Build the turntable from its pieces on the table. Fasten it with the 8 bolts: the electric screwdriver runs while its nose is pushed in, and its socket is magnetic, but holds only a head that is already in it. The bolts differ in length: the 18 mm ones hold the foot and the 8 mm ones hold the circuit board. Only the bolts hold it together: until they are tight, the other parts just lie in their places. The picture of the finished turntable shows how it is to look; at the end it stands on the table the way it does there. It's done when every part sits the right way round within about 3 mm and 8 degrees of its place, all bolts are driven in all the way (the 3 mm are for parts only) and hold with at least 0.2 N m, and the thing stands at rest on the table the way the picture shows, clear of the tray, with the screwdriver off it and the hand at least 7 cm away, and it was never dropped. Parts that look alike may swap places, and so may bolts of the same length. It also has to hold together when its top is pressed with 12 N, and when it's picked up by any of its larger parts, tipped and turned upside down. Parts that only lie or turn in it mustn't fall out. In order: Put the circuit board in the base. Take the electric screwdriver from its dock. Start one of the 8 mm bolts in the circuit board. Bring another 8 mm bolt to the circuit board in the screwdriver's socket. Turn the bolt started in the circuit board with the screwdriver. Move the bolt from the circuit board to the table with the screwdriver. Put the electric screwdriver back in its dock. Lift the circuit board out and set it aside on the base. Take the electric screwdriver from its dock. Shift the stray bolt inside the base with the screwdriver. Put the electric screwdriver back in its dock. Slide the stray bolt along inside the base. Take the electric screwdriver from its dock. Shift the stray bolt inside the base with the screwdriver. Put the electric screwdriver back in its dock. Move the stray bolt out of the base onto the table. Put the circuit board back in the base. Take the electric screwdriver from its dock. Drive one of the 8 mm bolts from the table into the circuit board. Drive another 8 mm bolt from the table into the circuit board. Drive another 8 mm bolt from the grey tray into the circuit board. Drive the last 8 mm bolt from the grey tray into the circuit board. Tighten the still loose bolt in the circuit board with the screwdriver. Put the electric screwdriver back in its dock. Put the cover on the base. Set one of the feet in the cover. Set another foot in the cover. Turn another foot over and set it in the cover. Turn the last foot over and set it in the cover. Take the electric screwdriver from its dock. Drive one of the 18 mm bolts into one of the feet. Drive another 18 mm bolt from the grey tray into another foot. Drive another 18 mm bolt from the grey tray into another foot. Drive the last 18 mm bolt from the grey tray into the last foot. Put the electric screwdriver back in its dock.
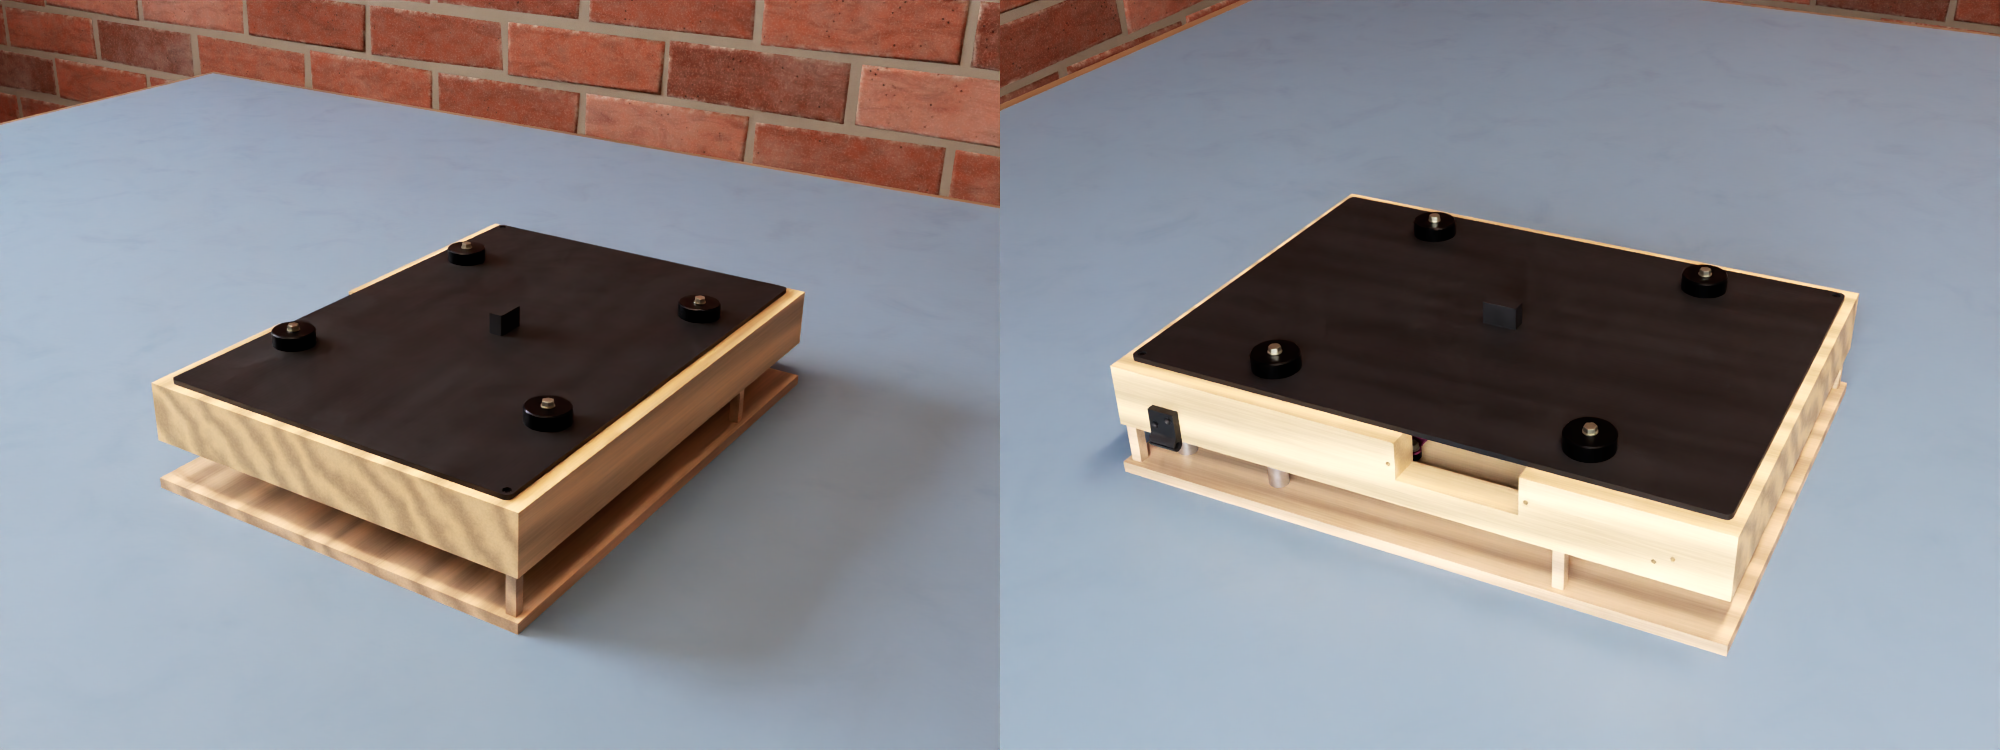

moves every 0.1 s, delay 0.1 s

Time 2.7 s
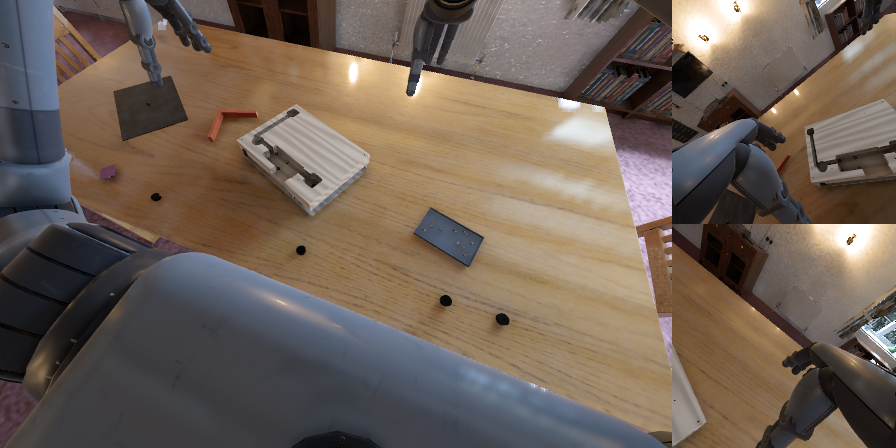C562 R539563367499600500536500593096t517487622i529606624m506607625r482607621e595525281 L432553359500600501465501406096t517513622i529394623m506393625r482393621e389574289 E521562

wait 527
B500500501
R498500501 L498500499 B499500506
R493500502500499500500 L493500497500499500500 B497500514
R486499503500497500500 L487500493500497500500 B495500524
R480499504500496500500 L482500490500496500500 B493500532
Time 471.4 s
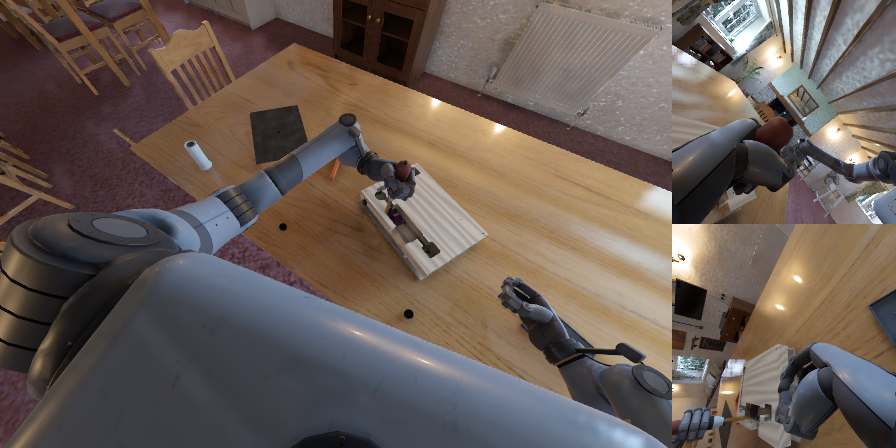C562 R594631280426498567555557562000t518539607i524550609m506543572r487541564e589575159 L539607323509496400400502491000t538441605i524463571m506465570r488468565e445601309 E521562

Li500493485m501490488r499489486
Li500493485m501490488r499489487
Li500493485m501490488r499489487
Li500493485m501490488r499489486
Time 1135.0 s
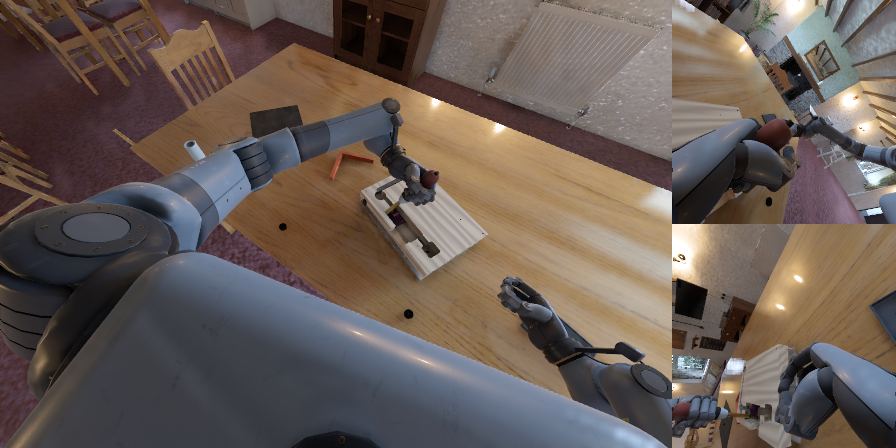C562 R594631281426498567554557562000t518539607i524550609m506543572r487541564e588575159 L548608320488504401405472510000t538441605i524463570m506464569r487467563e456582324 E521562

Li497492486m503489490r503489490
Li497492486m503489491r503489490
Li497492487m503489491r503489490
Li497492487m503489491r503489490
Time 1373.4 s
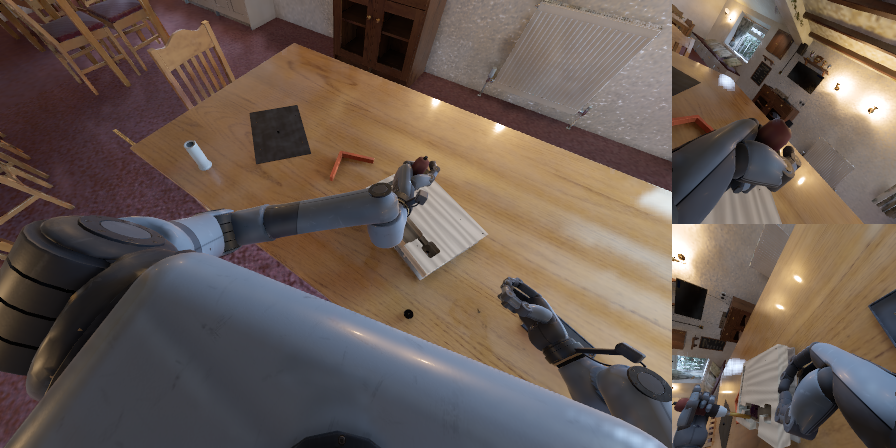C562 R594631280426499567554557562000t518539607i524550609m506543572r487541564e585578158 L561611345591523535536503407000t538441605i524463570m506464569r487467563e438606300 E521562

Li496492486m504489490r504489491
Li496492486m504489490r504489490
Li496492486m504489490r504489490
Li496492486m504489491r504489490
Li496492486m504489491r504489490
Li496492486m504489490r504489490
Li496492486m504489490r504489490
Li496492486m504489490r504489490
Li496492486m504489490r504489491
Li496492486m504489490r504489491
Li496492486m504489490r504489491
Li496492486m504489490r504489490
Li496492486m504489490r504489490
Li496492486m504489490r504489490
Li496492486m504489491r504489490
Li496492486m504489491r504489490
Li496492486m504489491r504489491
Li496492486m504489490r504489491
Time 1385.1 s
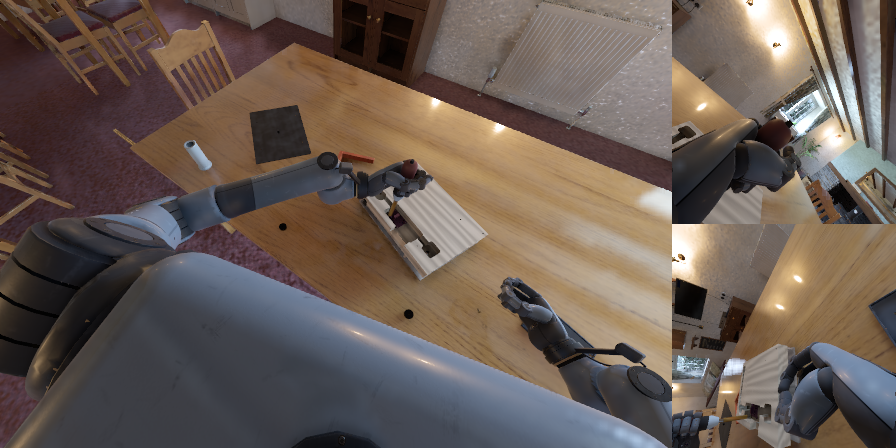C562 R594631280426499567554557562000t518539607i524550609m506543572r487541564e585578158 L549602325576496435435503424000t538441605i524463570m506464569r487467563e418597302 E521562

L494499496501519500500i496492486m504489491r504489490
L494499496501519500500i496492487m504488491r504489491
L494499497501519500500i496492487m504488491r504489491
L494499498501519500500i496492486m504489490r504489490
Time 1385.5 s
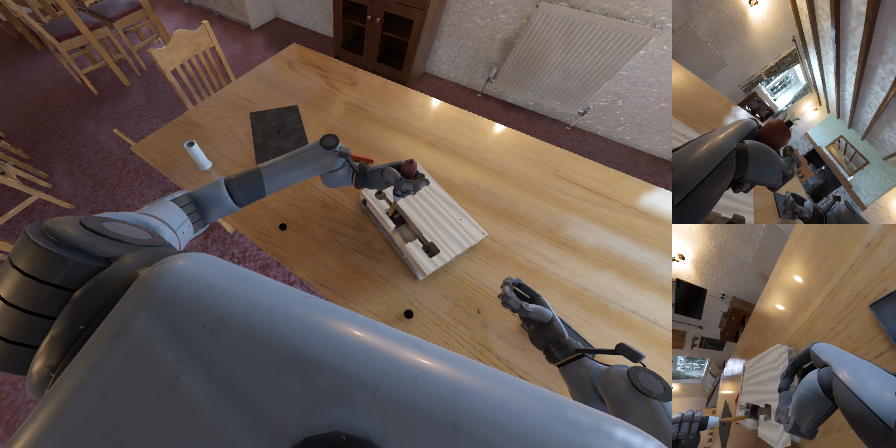C562 R594631280426499567554557562000t518539607i524550609m506543572r487541564e585578158 L546602322554496416416503446000t538441605i524463570m506464569r487467563e425597306 E521562

L493499498501519501500i496492486m504489490r504489490
L494500499501519501500i496492486m504489490r504489490
L494499499501519500500i496492486m504489490r504489490
L494498499501518500500i496492486m504489490r504489490
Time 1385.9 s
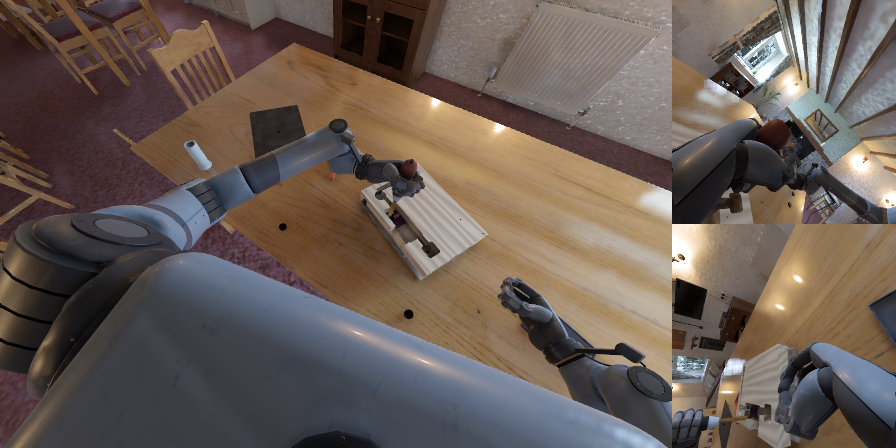C562 R594631280426499567554557562000t518539607i524550609m506543572r487541564e585578158 L542602321528496404404503472000t538441605i524463570m506464569r487467563e434595312 E521562

L494498499501518500500i496492486m504489491r504489490
L495499499501514500500i496492487m504488491r504489490
L496499500501509500500i496492487m504488491r504489490
L498499500500505500500i496492486m504489490r504489490
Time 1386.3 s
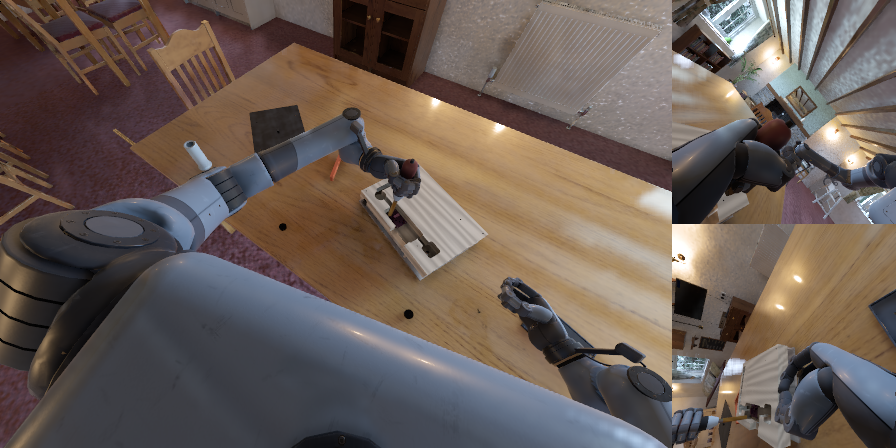C562 R594631280426499567554557562000t518539607i524550609m506543572r487541564e585578158 L539602321507496400400503493000t538441605i524463570m506464569r487467563e441593316 E521562

Li496492486m504489490r504489490
L500499499i496492486m504489490r504489490
L500499499502500499500i496492486m504489491r504489490
Li496492486m504489491r504489490e499497502
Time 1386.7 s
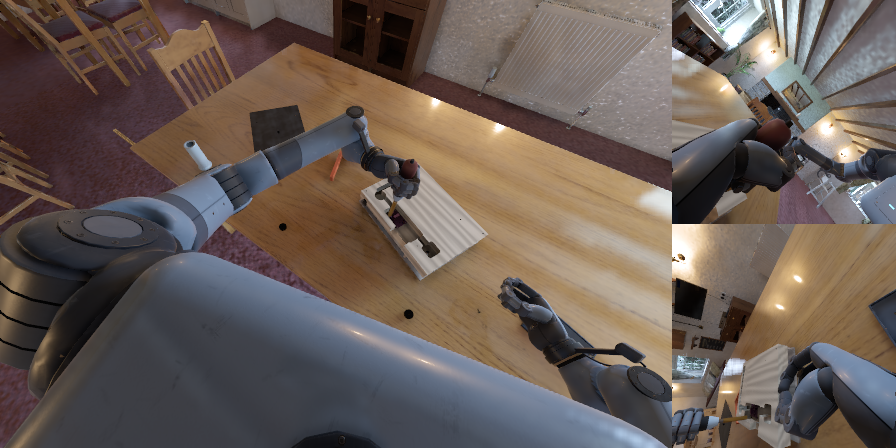C562 R594631280426499567554557562000t518539607i524550609m506543572r487541564e585578158 L539602321502495400400503498000t538441605i524463570m506464569r487467563e443592316 E521562

Li496492487m504489491r504489490
Li496492486m504489490r504489490
Li496492486m504489490r504489490
Li496492486m504489490r504489490
Li496492487m504489491r504489490
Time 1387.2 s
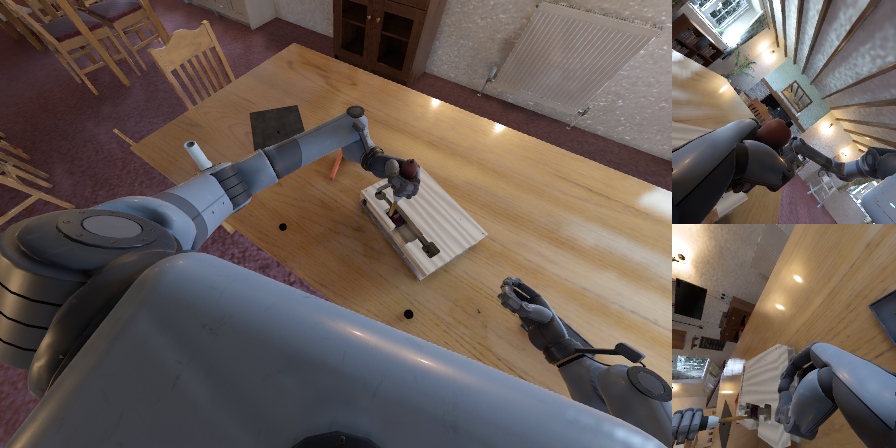C562 R594631280426499567554557562000t518539607i524550609m506543572r487541564e585578158 L539602321502496400400504498000t538441605i524463570m506464569r487467563e443592317 E521562

Li496492487m504488491r504489490
Li496492486m504488491r504489490
Li496492486m504489490r504489490
Li496492486m504489490r504489490
Li496492486m504489490r504489490
Li496492487m504489491r504489490
Li496492487m504489491r504489490
Li496492486m504489491r504489490
Li496492486m504489490r504489490
Li496492486m504489490r504489490
Li496492486m504489490r504489490
Li496492487m504489491r504489490
Li496492487m504488491r504489490
Li496492486m504488491r504489490
Li496492486m504489490r504489490
Li496492486m504489490r504489490
Li496492486m504489490r504489490
Li496492487m504489491r504489490
Li496492487m504489491r504489490
Li496492486m504489491r504489490
Li496492486m504489490r504489490
Li496492486m504489490r504489490
Li496492486m504489490r504489490
Li496492487m504489491r504489490
Li496492487m504488491r504489490
Li496492486m504488491r504489490
Li496492486m504489490r504489490
Li496492486m504489490r504489490
Li496492486m504489490r504489490
Li496492486m504489491r504489490
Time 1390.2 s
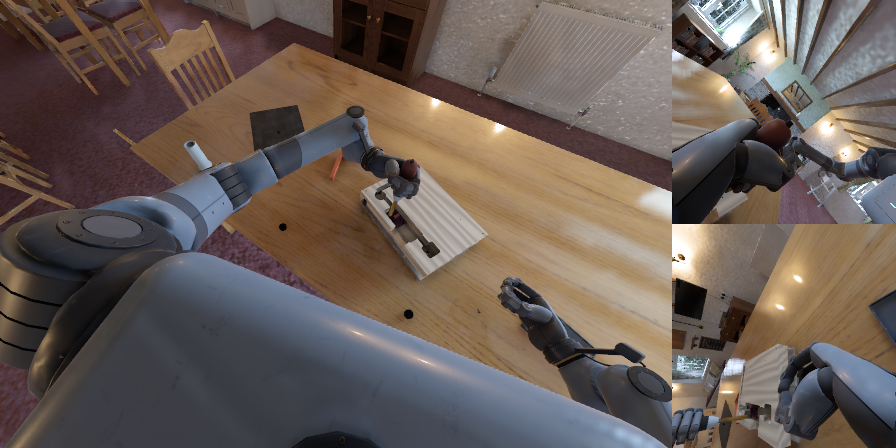C562 R594631280426499567554557562000t518539607i524550609m506543572r487541564e585578158 L539602321502496400400504498000t538441605i524463570m506464569r487467563e443592317 E521562

Li496492487m504489491r504489490
Li496492487m504489491r504489490
Li496492486m504489490r504489490
Li496492486m504489490r504489490
Li496492486m504489490r504489490
Li496492487m504489491r504489490
Li496492487m504488491r504489490
Li496492486m504488491r504489490
Li496492486m504489490r504489490
Li496492486m504489490r504489490
Li496492486m504489490r504489490
Li496492486m504489491r504489490
Li496492487m504489491r504489490
Li496492487m504489491r504489490
Li496492486m504489490r504489490
Li496492486m504489490r504489490
Li496492486m504489490r504489490
Li496492486m504489491r504489490
Li496492487m504488491r504489490
Li496492487m504488491r504489490
Li496492486m504489490r504489490
Li496492486m504489490r504489490
Li496492486m504489490r504489490
Li496492486m504489490r504489490
Li496492487m504489491r504489490
Li496492487m504489491r504489490
Li496492486m504488491r504489490
Li496492486m504489490r504489490
Li496492486m504489490r504489490
Li496492486m504489490r504489490
Li496492487m504489491r504489490
Li496492487m504489491r504489490
Li496492486m504489491r504489490
Li496492486m504489490r504489490
Li496492486m504489490r504489490
Li496492486m504489490r504489490
Li496492487m504489491r504489490
Li496492487m504488491r504489490
Li496492486m504488491r504489490
Li496492486m504489490r504489490
Li496492486m504489490r504489490
Li496492486m504489490r504489490
Li496492487m504489491r504489490
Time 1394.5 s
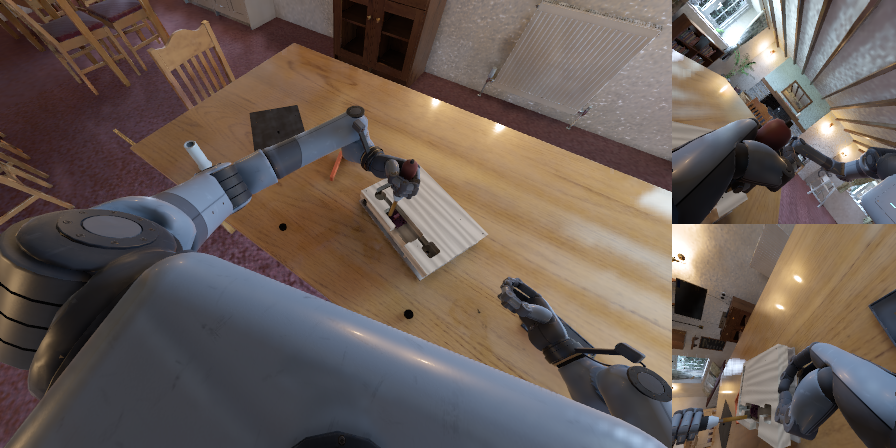C562 R594631280426499567554557562000t518539607i524550609m506543572r487541564e585578158 L539602321502496400400504498000t538441605i524463570m506464569r487467563e443592317 E521562

Li496492487m504489491r504489490
Li496492486m504489491r504489490
Li496492486m504489490r504489490
Li496492486m504489490r504489490
Li496492486m504489490r504489490
Li496492487m504489491r504489490
Li496492487m504488491r504489490
Li496492486m504488491r504489490
Li496492486m504489490r504489490
Li496492486m504489490r504489490
Li496492486m505489490r504489490
Li496492486m505489490r504489490
Li496492487m504489491r504489490
Li496492487m504489491r504489490
Li496492486m504489491r504489490
Li496492486m504489490r504489490
Li496492486m504489490r504489490
Li496492486m504489490r504489490
Li496492487m504489491r504489490
Li496492487m504488491r504489490
Li496492486m504488491r504489490
Li496492486m504489490r504489490
Li496492486m504489490r504489490
Li496492486m505489490r504489490
Li496492487m505489490r504489490
Li496492487m505489491r504489490
Li496492486m505489491r504489490
Li496492486m504489491r504489490
Li496492486m504489490r504489490
Li496492486m504489490r504489490
Li496492487m505489490r504489490
Li496492487m505489491r504489490
Li496492486m504488491r504489490
Li496492486m504488491r504489490
Li496492486m504489490r504489490
Li496492486m505489490r504489490
Li496492486m505489490r504489490
Li496492487m505489490r504489490
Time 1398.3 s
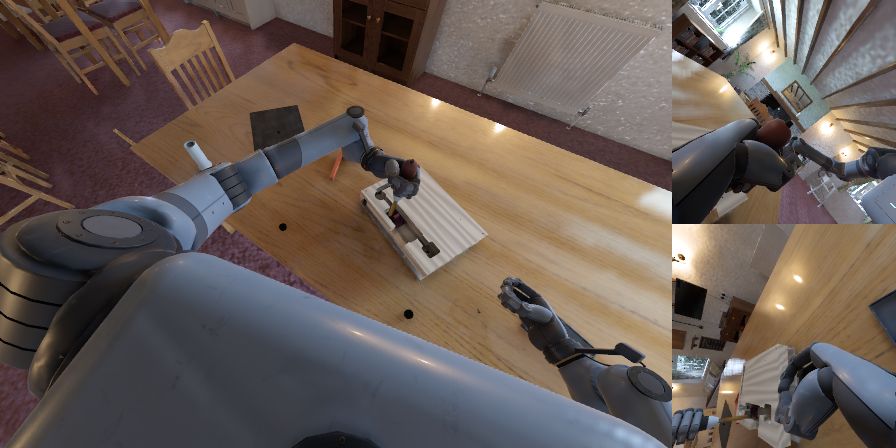C562 R594631280426499567554557562000t518539607i524550609m506543572r487541564e585578158 L539602321502496400400504498000t538441605i524463570m506464569r487467563e443592317 E521562

Li496492487m505489491r504489490
Li496492486m505489491r504489490
Li496492486m505489491r504489490
Li496492486m505489490r504489490
Li496492486m505489490r504489490
Li496492487m505489490r504489490
Li496492487m505489491r504489490
Li496492486m505488491r504489490
Li496492486m504488491r504489490
Li496492486m505489490r504489490
Li496492486m505489490r504489490
Li496492486m505489490r504489490
Li496492487m505489490r504489490
Li496492487m505489491r504489490
Li496492486m505489491r504489490
Li496492486m505489491r504489490
Li496492486m505489490r504489490
Li496492487m505489490r504489490
Li496492487m505489490r504489490
Li496492486m505489491r504489490
Li496492486m505489491r504489490
Li496492486m505489491r504489490
Li496492487m505489490r504489490
Li496492487m505489490r504489490
Li496492486m505489490r504489490
Li496492486m505489491r504489490
Li496492486m505488491r504489490
Li496492487m505488491r504489490
Li496492487m505489490r504489490
Li496492486m505489490r504489490
Li496492486m505489490r504489490
Li496492486m505489490r504489490
Li496492487m505489490r504489490
Li496492487m505489491r504489490
Li496492486m505488491r504489490
Li496492486m505488491r504489490
Li496492486m505489490r504489490
Li496492486m505489490r504489490
Li496492486m505489490r504489490
Li496492487m505489490r504489490
Li496492487m505489490r504489490
Li496492486m505489491r504489490
Li496492486m505488491r504489490
Li496492486m505488491r504489490
Li496492486m505489490r504489490
Li496492486m505489490r504489490
Li496492486m505489490r504489490
Li496492487m505489490r504489490
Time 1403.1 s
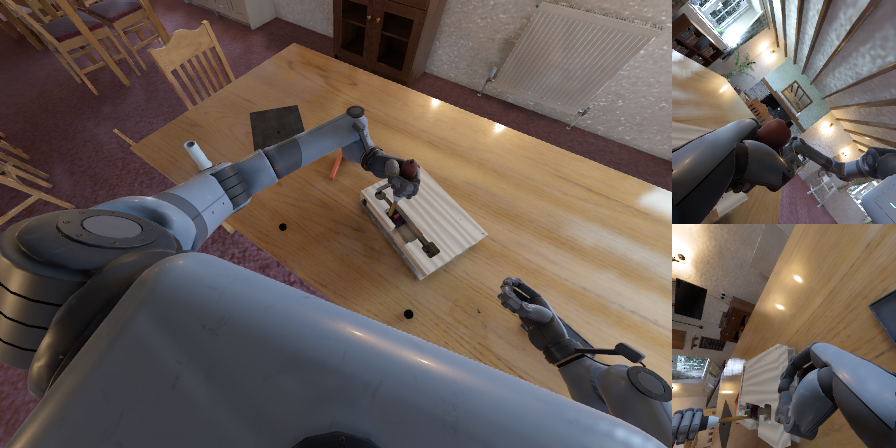C562 R594631280426499567554557562000t518539607i524550609m506543572r487541564e585578158 L539602321502496400400504498000t538441605i524463570m506464569r487467563e443592317 E521562

Li496492487m505489490r504489490
Li496492487m505489491r504489490
Li496492486m505488491r504489490
Li496492486m505488491r504489490
Li496492486m505489490r504489490
Li496492486m505489490r504489490
Li496492486m505489490r504489490
Li496492487m505489490r504489490
Li496492487m505489490r504489490
Li496492486m505489491r504489490
Li496492486m505488491r504489490
Li496492486m505488491r504489490
Li496492487m505489490r504489490
Li496492486m505489490r504489490
Li496492486m505489490r504489490
Li496492486m505489490r504489490
Li496492487m505489490r504489490
Li496492487m505489491r504489490
Li496492487m505488491r504489490
Li496492486m505489491r504489490
Li496492486m505489490r504489490
Li496492486m505489490r504489490
Li496492486m505489490r504489490
Li496492487m505489490r504489490
Li496492487m505489490r504489490
Li496492486m505489491r504489490
Li496492486m505488491r504489490
Li496492486m505488491r504489490
Li496492486m505489490r504489490
Li496492486m505489490r504489490
Li496492487m505489490r504489490
Li496492487m505489490r504489490
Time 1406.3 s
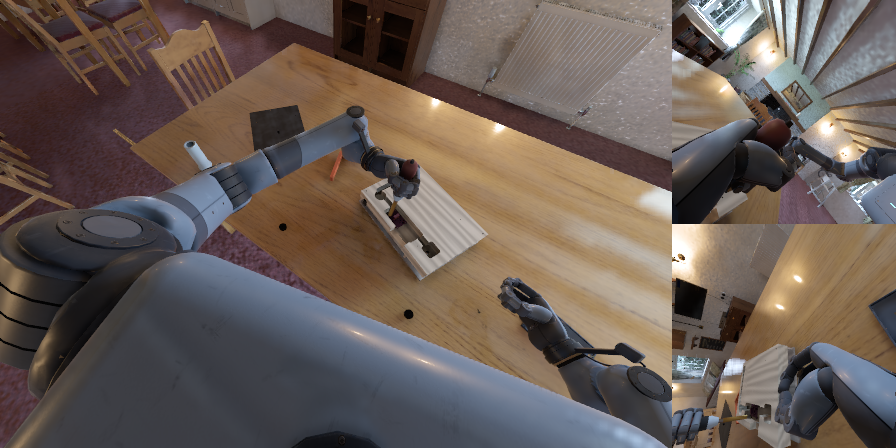C562 R594631280426499567554557562000t518539607i524550609m506543572r487541564e585578158 L539602321502496400400504498000t538441605i524463570m506464569r487467563e443592317 E521562

Li496492486m505489490r504489490
Li496492486m505489491r504489490
Li496492486m505488491r504489490
Li496492487m505488491r504489490
Li496492487m505489490r504489490
Li496492486m505489490r504489490
Li496492486m505489490r504489490
Li496492486m505489490r504489490
Li496492487m505489490r504489490
Li496492487m505489491r504489490
Li496492486m505488491r504489490
Li496492486m505489491r504489490
Li496492486m505489490r504489490
Li496492486m505489490r504489490
Li496492487m505489490r504489490
Li496492487m505489490r504489490
Li496492486m505489490r504489490
Li496492486m505489491r504489490
Li496492486m505488491r504489490
Li496492487m505488491r504489490
Li496492487m505489490r504489490
Li496492486m505489490r504489490
Li496492486m505489490r504489490
Li496492486m505489490r504489490
Li496492487m505489490r504489490
Li496492487m505489491r504489490
Li496492486m505488491r504489490
Li496492486m505488491r504489490
Li496492486m505489490r504489490
Li496492486m505489490r504489490
Li496492486m505489490r504489490
Li496492487m505489490r504489490
Li496492487m505489490r504489490
Li496492486m505489490r504489490
Li496492486m505489491r504489490
Li496492486m505488491r504489490
Li496492487m505488491r504489490
Li496492487m505489490r504489490
Li496492486m505489490r504489490
Li496492486m505489490r504489490
Li496492486m505489490r504489490
Li496492487m505489490r504489490
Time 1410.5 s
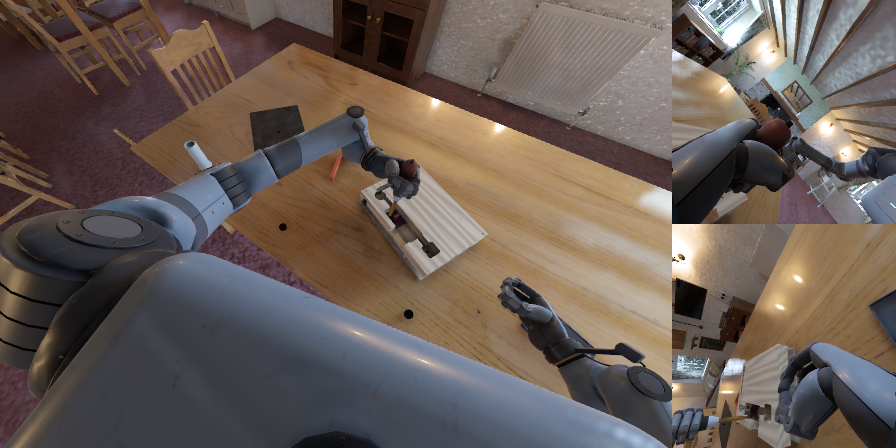C562 R594631280426499567554557562000t518539607i524550609m506543572r487541564e585578158 L539602321502496400400504498000t538441605i524463570m506464569r487467563e443592317 E521562

Li496492487m505489491r504489490
Li496492486m505488491r504489490
Li496492486m505488491r504489490
Li496492486m505489490r504489490
Li496492486m505489490r504489490
Li496492486m505489490r504489490
Li496492487m505489490r504489490
Li496492487m505489490r504489490
Li496492487m505489490r504489490
Li496492486m505489491r504489490
Li496492486m505488491r504489490
Li496492486m505488491r504489490
Li496492486m505489490r504489490
Li496492486m505489490r504489490
Li496492487m505489490r504489490
Li496492487m505489490r504489490
Li496492486m505489490r504489490
Li496492486m505489490r504489490
Li496492486m505488491r504489490
Li496492487m505488491r504489490
Li496492487m505489491r504489490
Li496492486m505489490r504489490
Li496492486m505489490r504489490
Li496492486m505489490r504489490
L500499500i496492487m505489490r504489490
L500495500i496492487m505489490r504489490
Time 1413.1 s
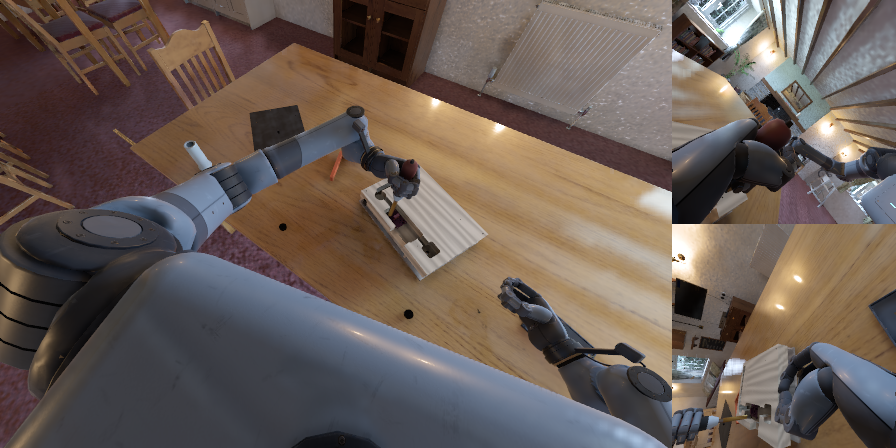C562 R594631280426499567554557562000t518539607i524550609m506543572r487541564e585578158 L539602321502496400400504498000t538441605i524463570m506464569r487467563e443592317 E521562

L500490501i496492486m505489491r504489490
L500480501i496492486m505489491r504489490
L501470501i496492486m505489491r504489490
L499466501501499500500i496492487m505489490r504489490
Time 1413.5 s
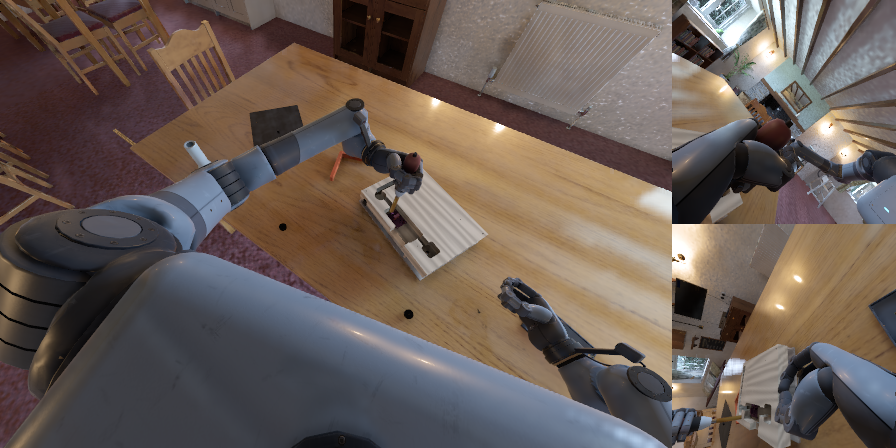C562 R594631280426499567554557562000t518539607i524550609m506543572r487541564e585578158 L539594321502496400400504498000t538441605i524463570m506464569r487467563e441590318 E521562

L495468501501498500500i496492487m505489490r504489490
L486476506501494500500i496492486m505489490r504489490e479501494
L475485513500489500500i496492486m505489491r504489490
L466493518500485499500i496492486m505489491r504489490
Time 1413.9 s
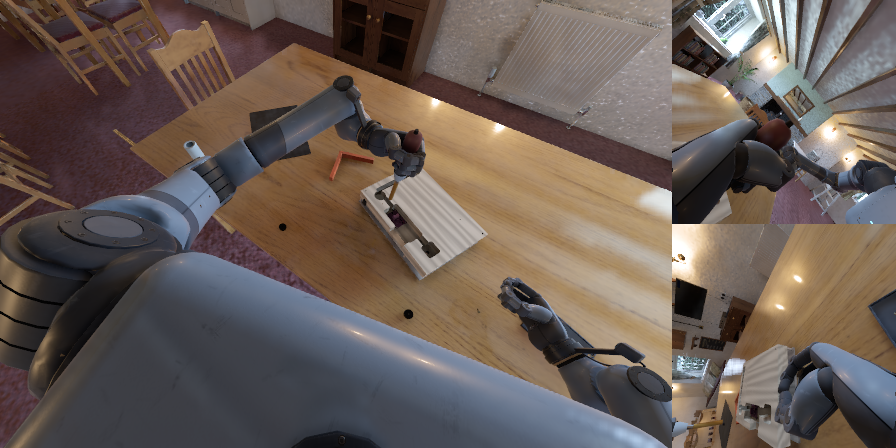C562 R594631280426498567554557562000t518539607i524550609m506543572r487541564e584578158 L533584325512497401401503488000t538441605i524463570m506464569r487467563e432589316 E521562

L460497522500483499500i496492487m505489491r504489490
L456500522500482500500i496492487m505489490r504489490e458505472
L453500522500481500500i496492487m505489490r504489490
L454500522501482500500i496492486m505489490r504489490e464501468
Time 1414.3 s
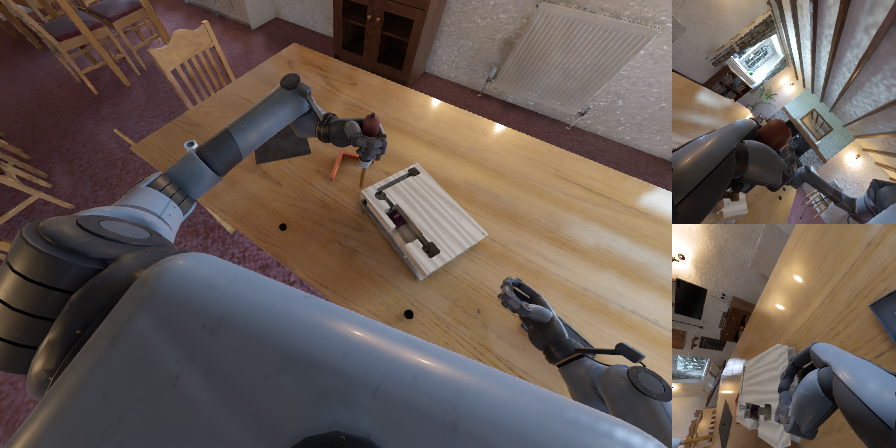C562 R594631280426499567554557562000t518539607i524550609m506543572r487541564e585578158 L515583335539496408408504461000t538441605i524463570m506464569r487467563e413590305 E521562

L454500523501482500500i496492486m505489491r504489490e470503467
L455500523500482499500i496492487m505489491r504489490
L456499523500482499500i496492487m505489491r504489490e480504468
L457499523500482500500i496492487m505489491r504489490
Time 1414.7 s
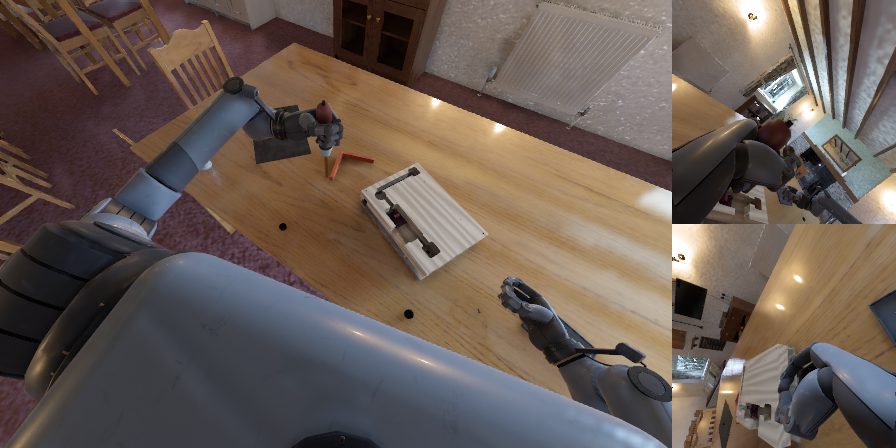C562 R594631280426499567554557562000t518539607i524550609m506543572r487541564e585578158 L498583344561497421421504439000t538441605i524463570m506464569r487467563e403590294 E521562

L458500522500482500500i496492487m505489490r504489490
L458500523500482500500i496492487m505489490r504489490
L456500524500481500500i496492487m505489491r504489490
L456499524500481500500i496492487m505488491r504489490
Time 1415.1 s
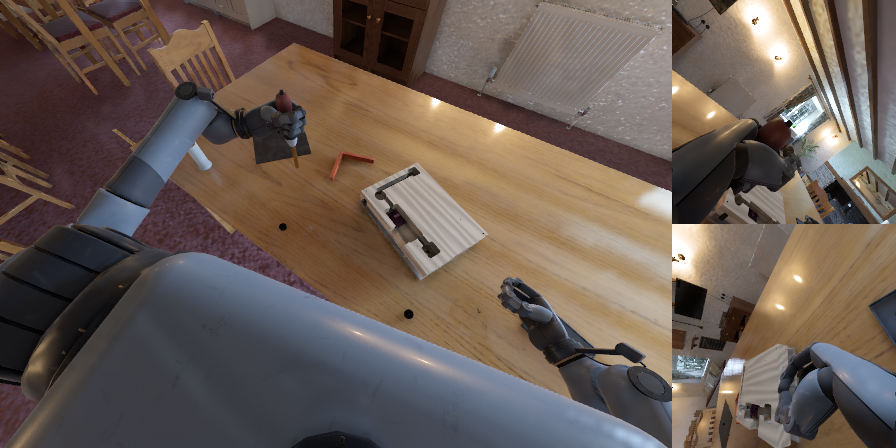C562 R594631280426499567554557562000t518539607i524550609m506543572r487541564e585578158 L477583357583497444445504417000t538441605i524463570m506464569r487467563e394589279 E521562

L457498523501482500500i496492487m505488491r504489491e498506479
L456499522501482500500i496492487m505489491r504489490
L454501521500481500500i496492486m505489490r504489490
L455501521500481500500i496492486m505489490r504489490
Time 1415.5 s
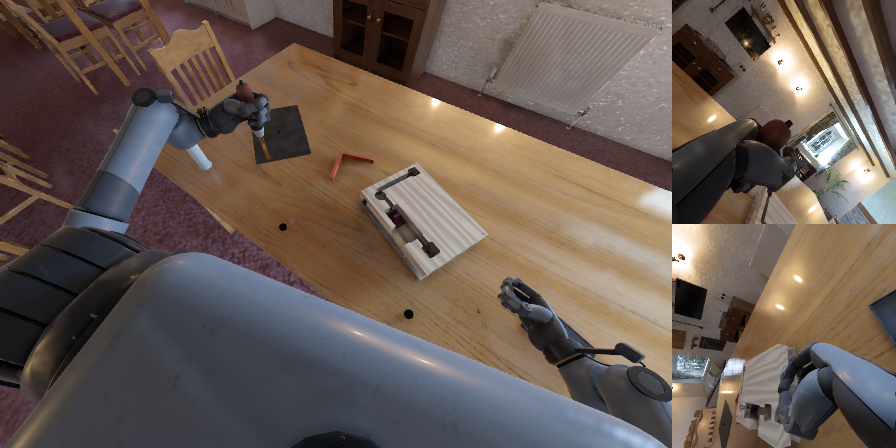C562 R594631280426499567554557562000t518539607i524550609m506543572r487541564e585578158 L457583367595497470471504405000t538441605i524463570m506464569r487467563e392591270 E521562

L457501522500482499500i496492487m505489490r504489490
L457501523500482500500i496492487m505488491r504489490
L457502521500481500500i496492487m505488491r504489490
L458501520500481500500i496492487m505488491r504489490e496497490
